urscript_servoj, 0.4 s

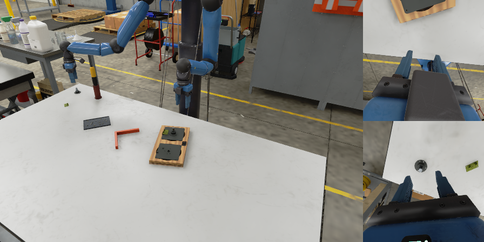R joints 52 29 69 0 -98 0, 406 -633 108, 0 0 -100, 79 61 0, 56. L joints -3 -11 123 0 -111 0, 361 200 124, 2 0 -100, -6 -100 0, 52. Torso joints 718. Base. Camera 1395 768 791, -73 -41 -55, -49 87 1
servoj([0.9074, 0.5105, 1.2003, 0.0019, -1.7104, 0.0039]) # right
rq_move(104) # right
servoj([-0.0568, -0.1882, 2.1531, -0.0012, -1.9418, -0.0049]) # left
rq_move(114) # left
set_torso([0.718])
set_base([0.000, 0.000, 0.0000])

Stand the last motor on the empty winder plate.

servoj([0.9213, 0.5163, 1.1160, 0.0011, -1.6321, 0.4654]) # right
rq_move(142) # right
set_base([0.000, 0.000, -0.0001])
